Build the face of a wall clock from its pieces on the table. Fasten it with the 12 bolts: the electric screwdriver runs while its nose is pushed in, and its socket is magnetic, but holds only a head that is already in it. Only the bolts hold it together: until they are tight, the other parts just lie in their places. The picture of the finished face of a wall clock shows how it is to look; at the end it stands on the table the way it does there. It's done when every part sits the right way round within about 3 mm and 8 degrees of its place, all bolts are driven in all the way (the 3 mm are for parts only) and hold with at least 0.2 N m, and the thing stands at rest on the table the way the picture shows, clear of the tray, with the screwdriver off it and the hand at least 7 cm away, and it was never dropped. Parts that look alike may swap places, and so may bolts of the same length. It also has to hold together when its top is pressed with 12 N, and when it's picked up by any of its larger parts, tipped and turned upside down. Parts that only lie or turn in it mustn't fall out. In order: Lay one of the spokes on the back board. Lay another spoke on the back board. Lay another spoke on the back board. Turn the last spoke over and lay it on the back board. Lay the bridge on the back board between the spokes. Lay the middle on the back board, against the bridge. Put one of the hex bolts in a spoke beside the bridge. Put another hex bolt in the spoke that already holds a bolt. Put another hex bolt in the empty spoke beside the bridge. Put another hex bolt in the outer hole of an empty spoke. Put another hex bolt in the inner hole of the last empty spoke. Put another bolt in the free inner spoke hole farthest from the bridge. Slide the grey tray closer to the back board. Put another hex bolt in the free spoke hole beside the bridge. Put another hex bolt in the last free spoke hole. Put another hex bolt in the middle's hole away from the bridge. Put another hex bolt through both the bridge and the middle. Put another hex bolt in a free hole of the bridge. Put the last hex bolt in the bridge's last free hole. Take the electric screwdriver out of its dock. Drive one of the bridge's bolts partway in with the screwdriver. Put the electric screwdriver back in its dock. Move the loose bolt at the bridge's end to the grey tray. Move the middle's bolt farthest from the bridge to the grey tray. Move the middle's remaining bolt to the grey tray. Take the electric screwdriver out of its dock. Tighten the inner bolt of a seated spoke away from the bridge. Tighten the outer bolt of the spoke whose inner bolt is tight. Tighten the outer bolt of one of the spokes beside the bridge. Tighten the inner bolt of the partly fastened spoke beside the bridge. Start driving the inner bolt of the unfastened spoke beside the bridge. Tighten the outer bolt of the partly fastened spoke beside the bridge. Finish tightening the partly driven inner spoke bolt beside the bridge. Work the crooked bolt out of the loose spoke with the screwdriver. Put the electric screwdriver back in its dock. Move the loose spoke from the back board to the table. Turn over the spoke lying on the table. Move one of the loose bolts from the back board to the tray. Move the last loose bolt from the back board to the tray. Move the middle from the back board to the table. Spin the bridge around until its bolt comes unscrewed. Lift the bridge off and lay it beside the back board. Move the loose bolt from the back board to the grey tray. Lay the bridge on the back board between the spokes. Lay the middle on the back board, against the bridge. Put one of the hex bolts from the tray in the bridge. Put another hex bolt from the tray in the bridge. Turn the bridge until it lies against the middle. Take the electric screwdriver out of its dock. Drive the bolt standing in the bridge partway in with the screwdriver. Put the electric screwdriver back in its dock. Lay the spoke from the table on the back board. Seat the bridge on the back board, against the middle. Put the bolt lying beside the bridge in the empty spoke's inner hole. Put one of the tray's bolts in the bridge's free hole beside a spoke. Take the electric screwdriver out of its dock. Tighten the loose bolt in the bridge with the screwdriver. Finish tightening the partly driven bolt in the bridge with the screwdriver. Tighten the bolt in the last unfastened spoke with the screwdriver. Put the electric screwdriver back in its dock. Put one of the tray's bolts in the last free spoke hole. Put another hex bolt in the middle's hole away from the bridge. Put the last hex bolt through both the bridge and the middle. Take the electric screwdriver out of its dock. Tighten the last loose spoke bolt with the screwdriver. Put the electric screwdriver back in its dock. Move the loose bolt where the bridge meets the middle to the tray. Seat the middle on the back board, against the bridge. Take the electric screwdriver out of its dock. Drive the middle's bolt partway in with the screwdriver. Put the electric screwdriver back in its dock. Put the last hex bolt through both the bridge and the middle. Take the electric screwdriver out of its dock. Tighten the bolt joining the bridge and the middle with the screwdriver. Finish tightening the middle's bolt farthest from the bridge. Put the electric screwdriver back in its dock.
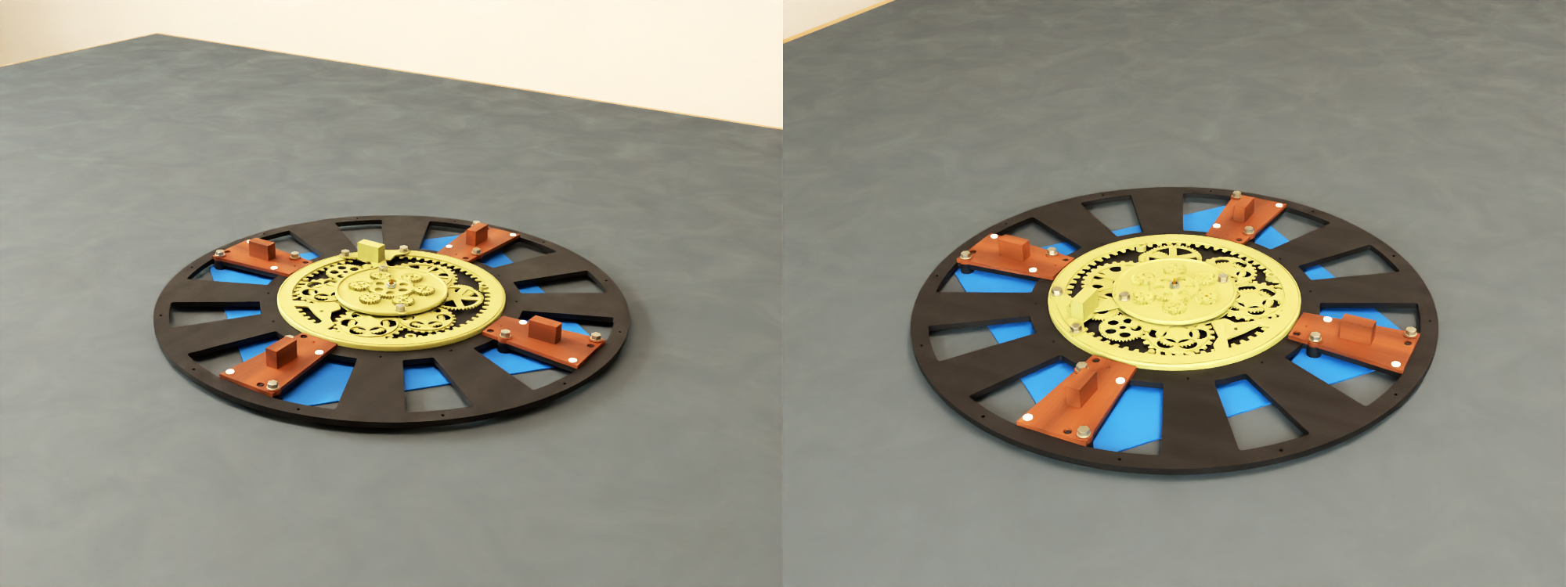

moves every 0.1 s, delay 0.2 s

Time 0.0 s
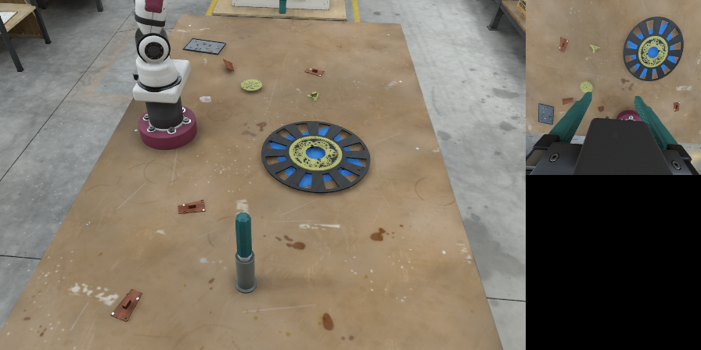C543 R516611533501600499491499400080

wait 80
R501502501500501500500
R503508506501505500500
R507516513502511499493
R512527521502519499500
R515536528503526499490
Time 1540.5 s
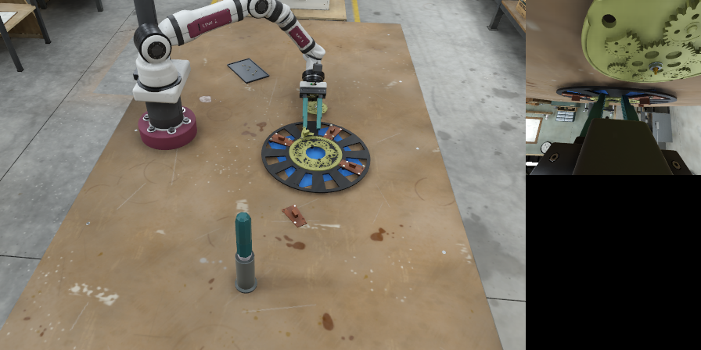C543 R541695509496554416600498494029

hold
hold
hold
hold
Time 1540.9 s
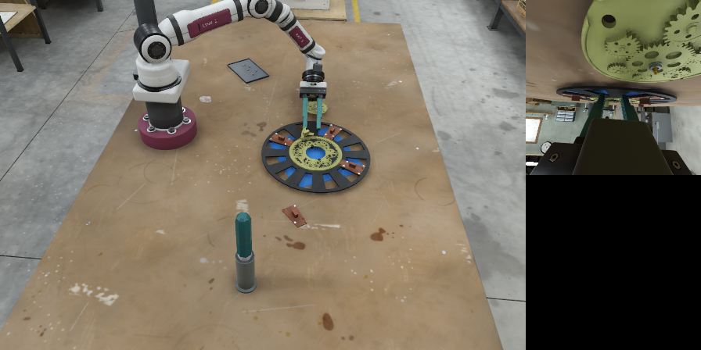C543 R541695509496554416600498494029

hold
hold
hold
hold
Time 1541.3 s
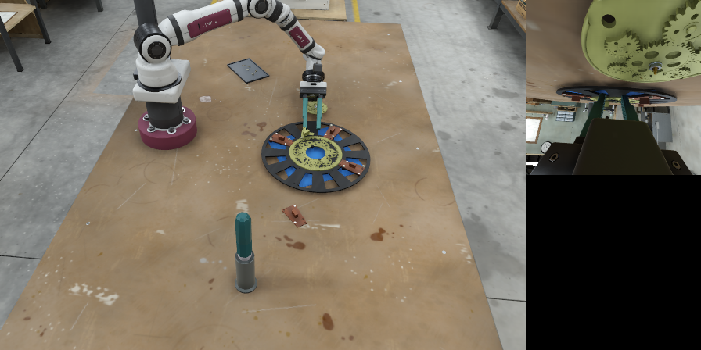C543 R541694509496554416600499494029

hold
hold
hold
hold
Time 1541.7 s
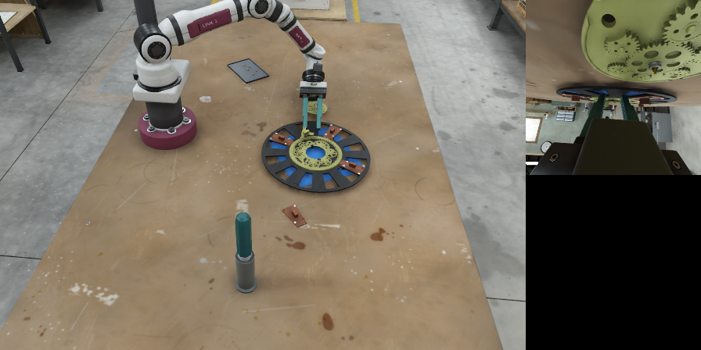C543 R541694509496554416600499494029

hold
hold
R497505497
R496505497501499508500
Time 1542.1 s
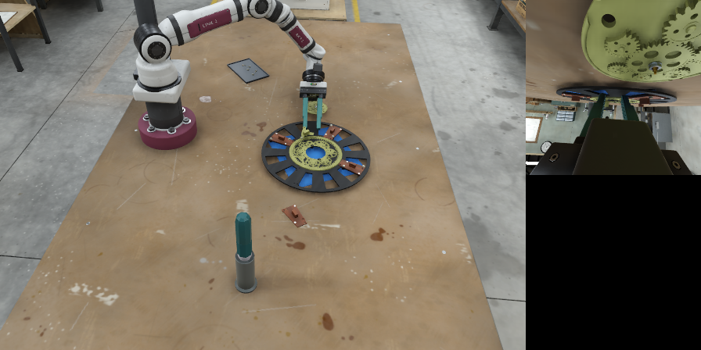C543 R541694509496554416600499494029

hold
R496505497501500508500
hold
hold
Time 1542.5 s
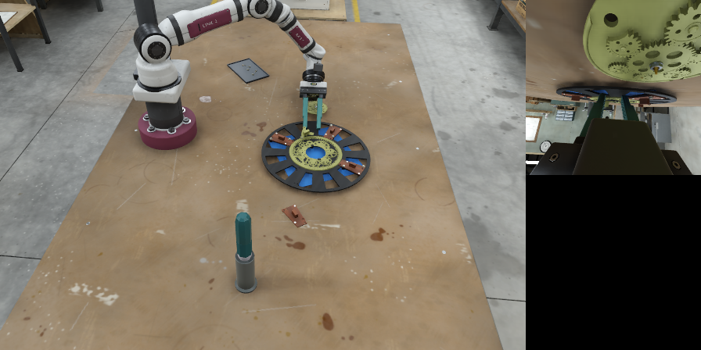C543 R541694509495554416600500494029

hold
hold
hold
hold
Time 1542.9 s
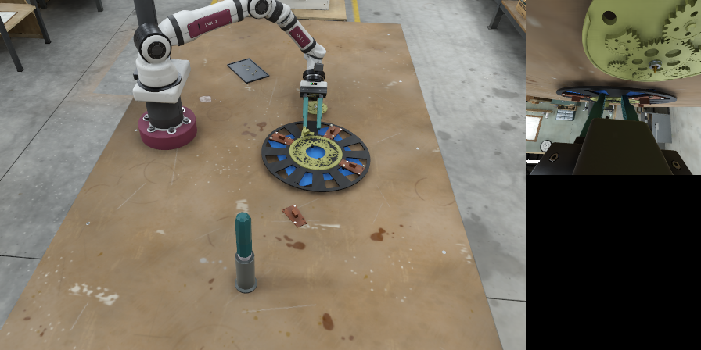C543 R541694509495554416600500494029

hold
hold
hold
hold
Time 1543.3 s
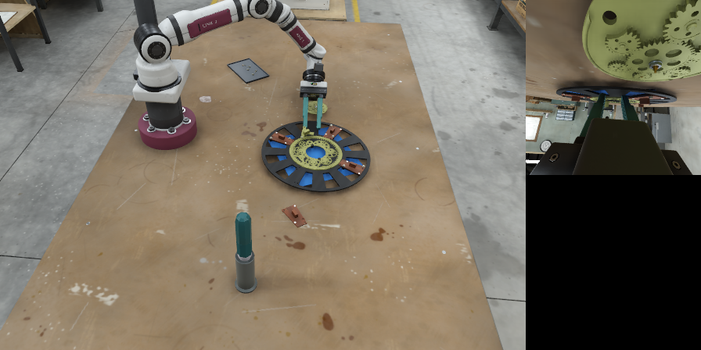C543 R541694509495554416600500494029

hold
hold
hold
hold
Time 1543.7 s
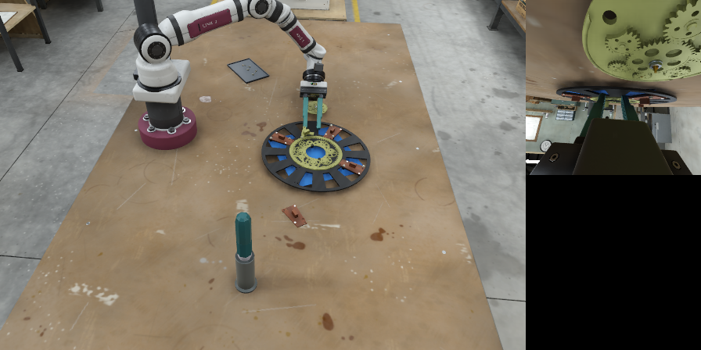C543 R541694509495554416600500494029

hold
R496506497
hold
hold
hold
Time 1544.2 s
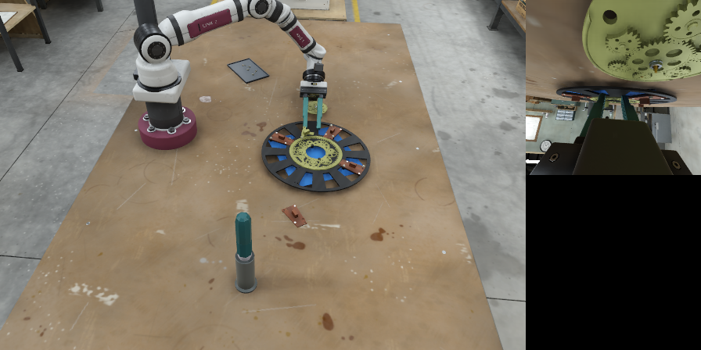C543 R541694509495554416600500494029

hold
hold
hold
hold
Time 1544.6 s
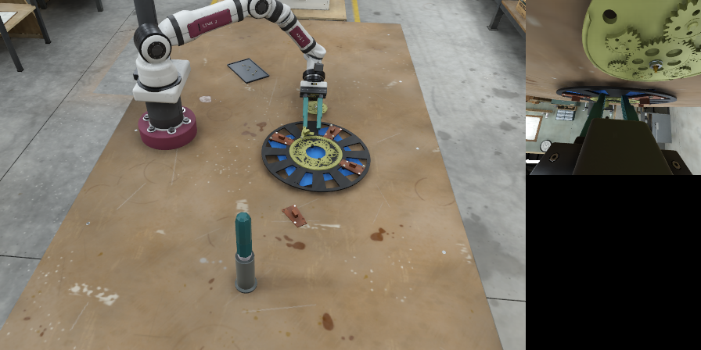C543 R541694509495554416600500494029

hold
hold
hold
hold
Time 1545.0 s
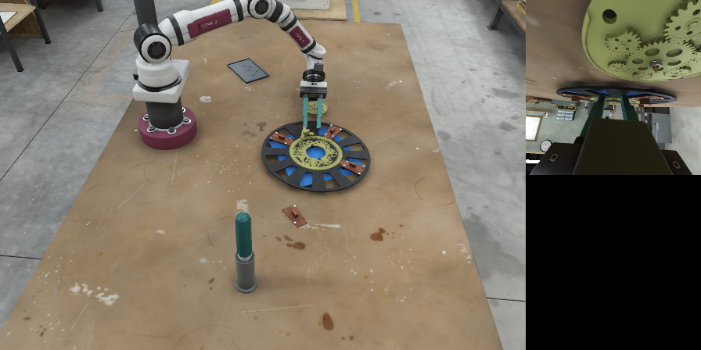C543 R541694509495554416600500494029

hold
hold
hold
hold
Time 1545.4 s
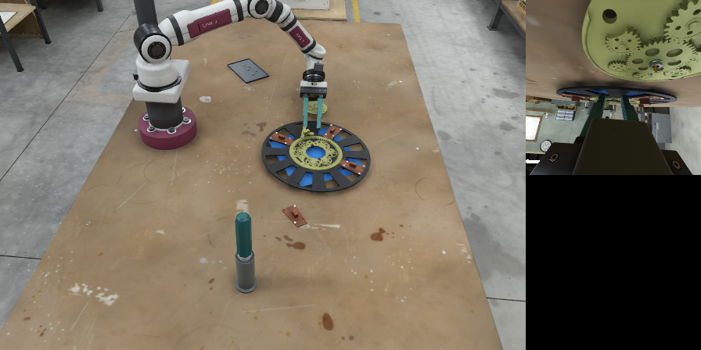C543 R541694509495554416600500494029

hold
hold
hold
hold
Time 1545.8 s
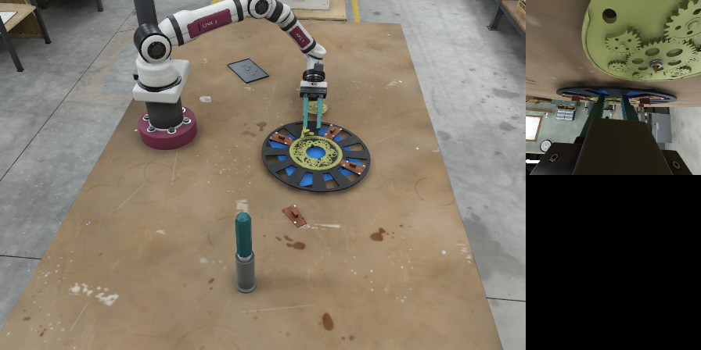C543 R541694509495554416600500494029

hold
hold
hold
hold
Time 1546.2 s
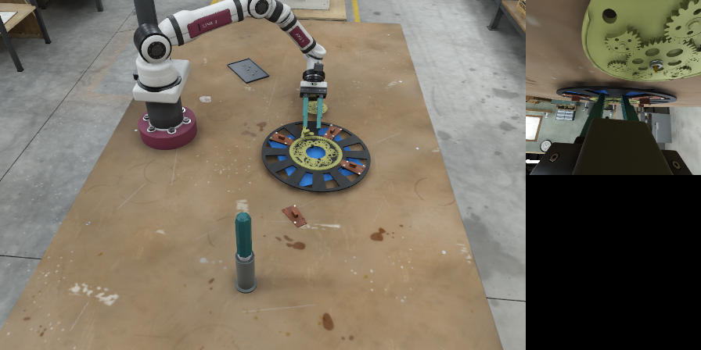C543 R541694509495554416600500494029

hold
hold
hold
hold
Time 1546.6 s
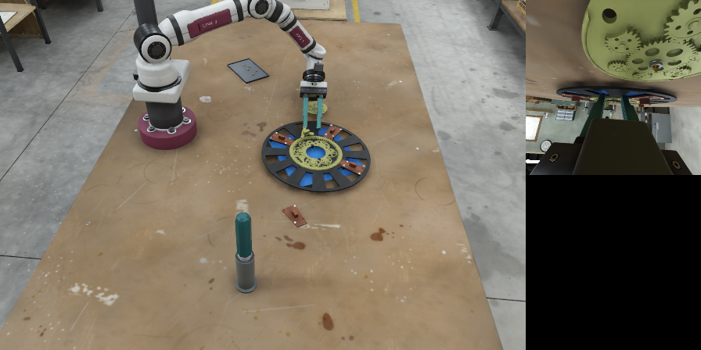C543 R541694509495554416600500494029

hold
hold
hold
hold
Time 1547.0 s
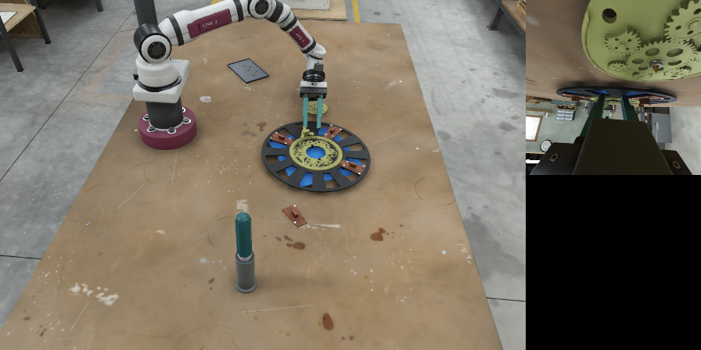C543 R541694509495554416600500494029

hold
hold
hold
hold
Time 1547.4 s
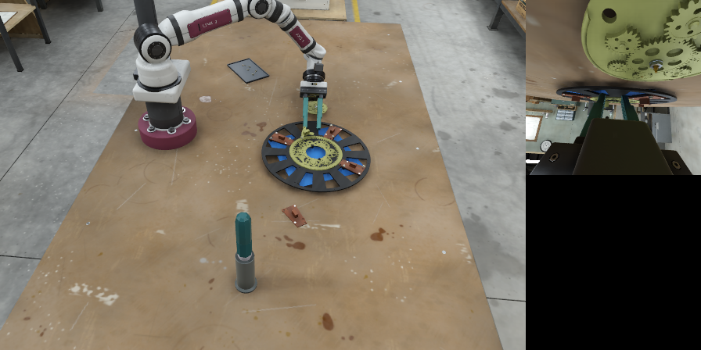C543 R541694509495554416600500494029

hold
hold
hold
hold
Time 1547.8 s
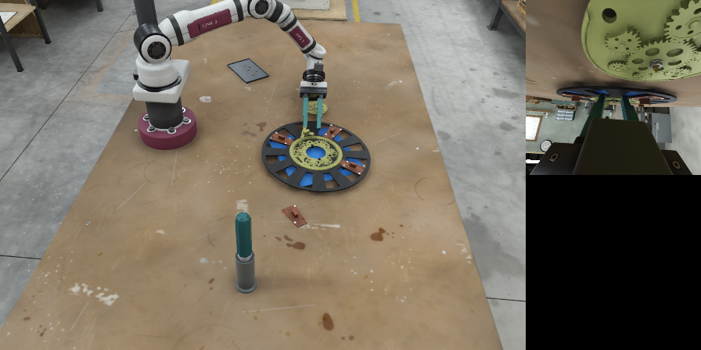C543 R541694509495554416600500494029

hold
hold
hold
hold
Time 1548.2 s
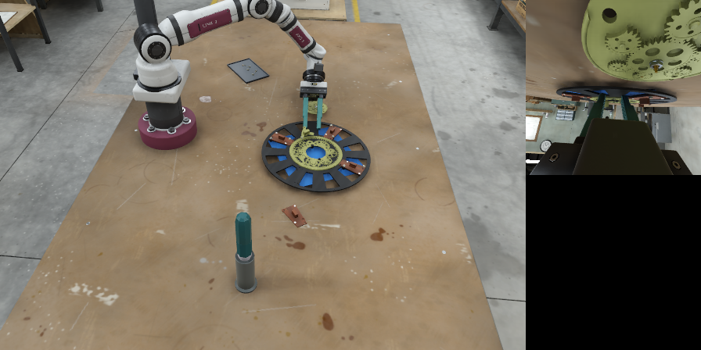C543 R541694509495554416600500494029

hold
hold
hold
hold
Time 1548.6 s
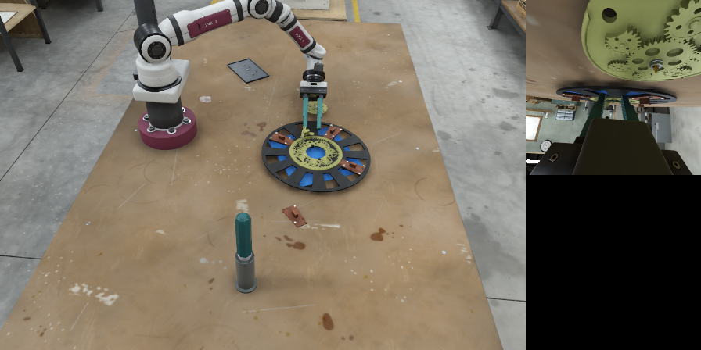C543 R541694509495554416600500494029

R496507498
hold
hold
hold
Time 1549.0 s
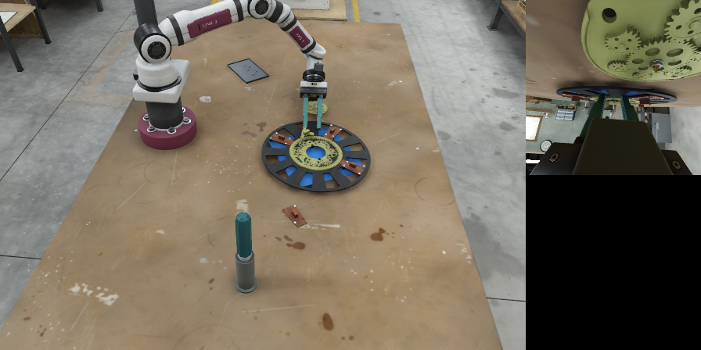C543 R541694509495554416600500494029

hold
hold
hold
hold
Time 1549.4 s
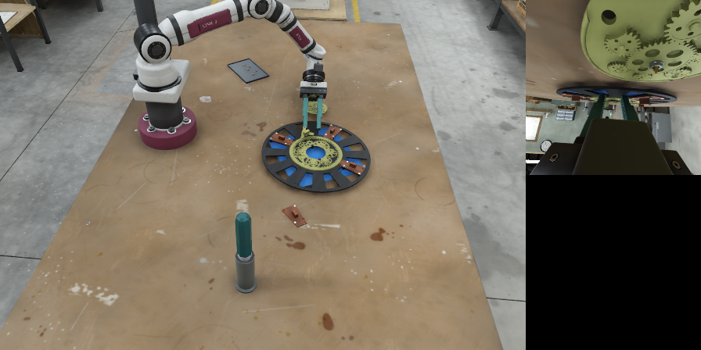C543 R541694509495554416600500494029

hold
hold
hold
hold
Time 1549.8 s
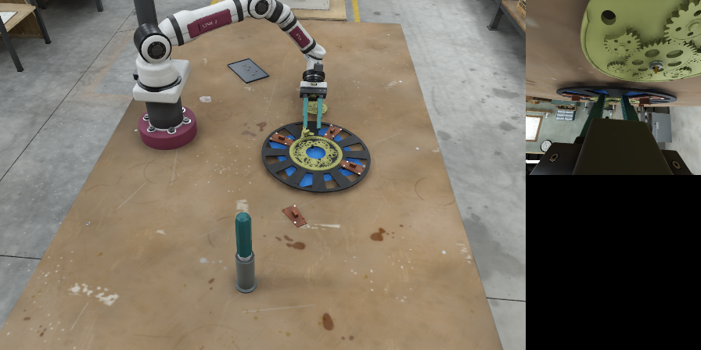C543 R541694509495554416600500494029

hold
hold
hold
hold
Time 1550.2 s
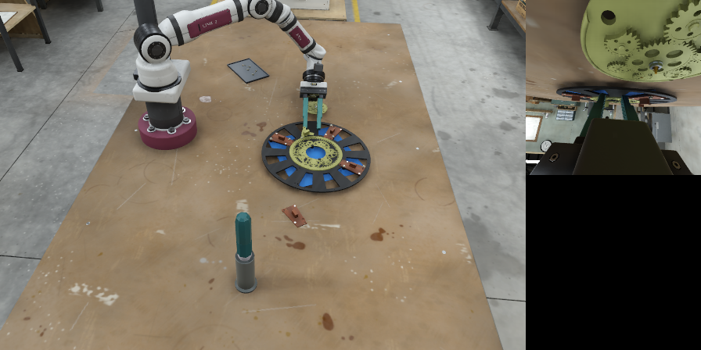C543 R541694509495554416600500494029

hold
hold
hold
hold
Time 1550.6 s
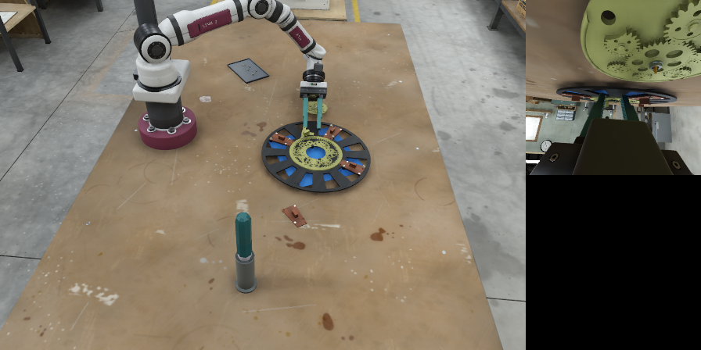C543 R541694509495554416600500494029

hold
hold
hold
hold
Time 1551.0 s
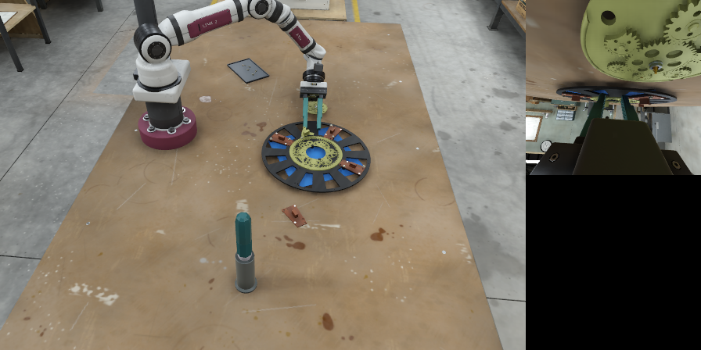C543 R541694509495554416600500494029

hold
hold
hold
hold
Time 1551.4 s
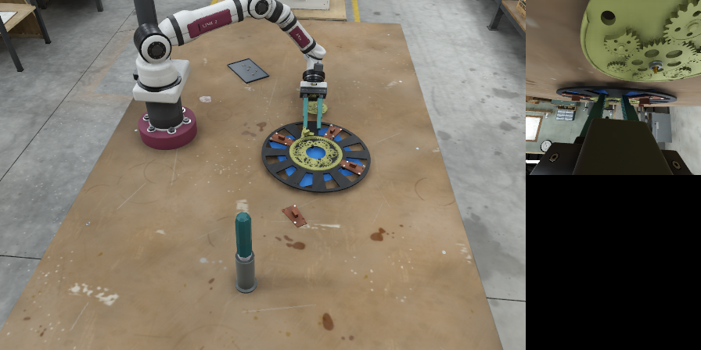C543 R541694509495554416600500494029

R496507498
hold
hold
hold
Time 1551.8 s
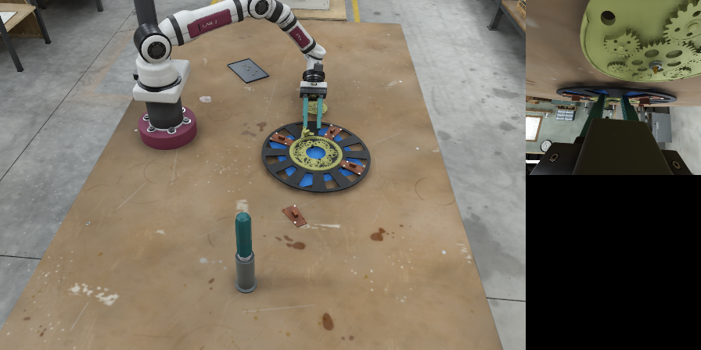C543 R541694509495554416600500494029

hold
hold
hold
hold
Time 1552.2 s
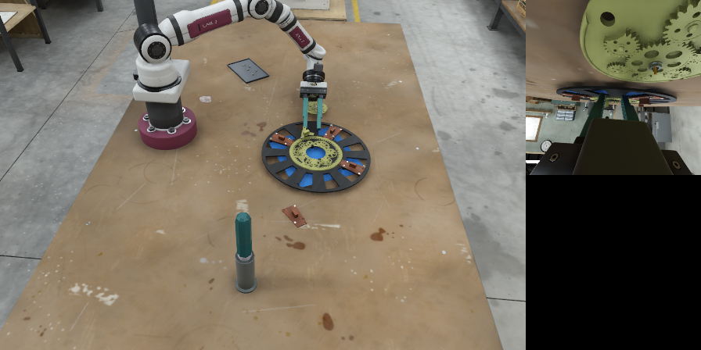C543 R541694509495554416600500494029

hold
hold
hold
hold
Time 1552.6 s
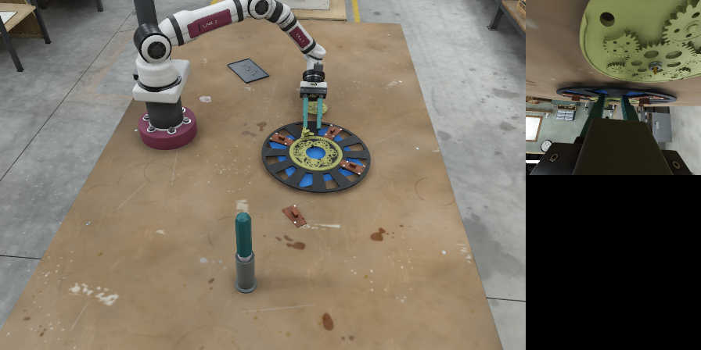C543 R541694509495554416600499494029

hold
hold
hold
hold
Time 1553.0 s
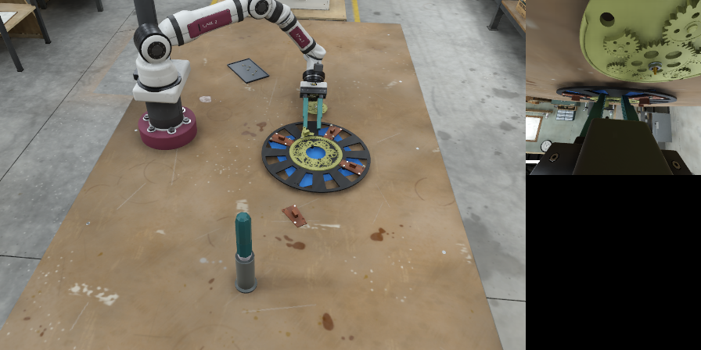C543 R541694509495554416600500494029

hold
hold
hold
hold
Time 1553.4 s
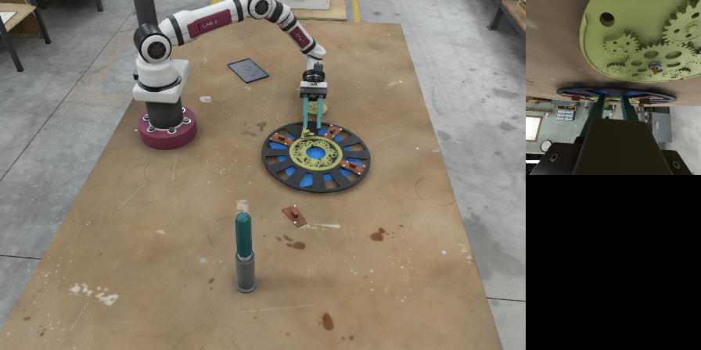C543 R541694509495554416600500494029

hold
hold
hold
hold
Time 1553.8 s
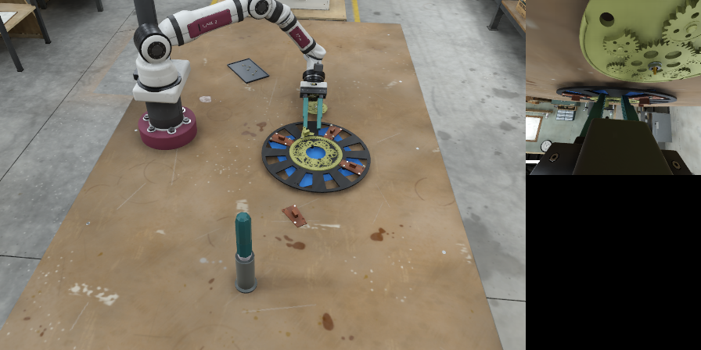C543 R541694509495554416600500494029

hold
hold
hold
R496508498
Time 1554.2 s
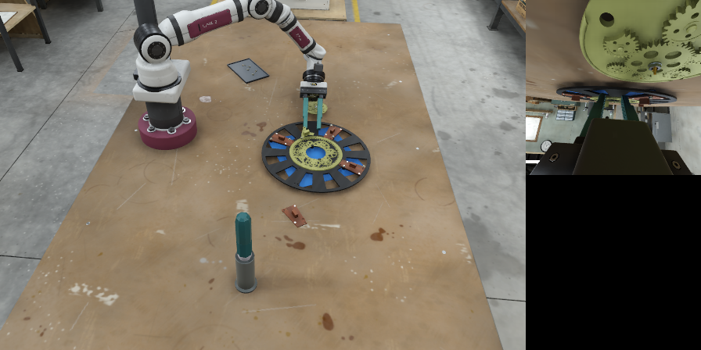C543 R541694509495554416600500494029

hold
hold
hold
hold
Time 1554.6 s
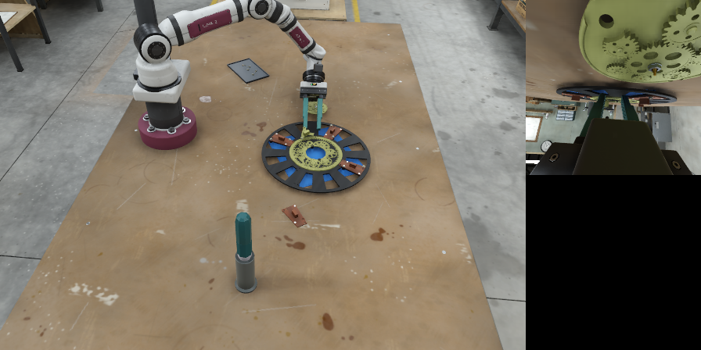C543 R541694509495554416600499494029

hold
hold
hold
hold
